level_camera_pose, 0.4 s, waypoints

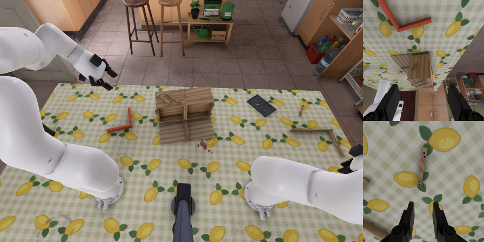R 678 678 221, -1 100 0, -72 -1 -70, 30. L -326 541 583, 57 82 -2, 4 0 100, 75. Camera 796, 0 83 55, 100 0 0
R669669305499600500428499430030 L418635396557582498504500600075

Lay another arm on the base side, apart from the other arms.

R676681301500600500418500443030
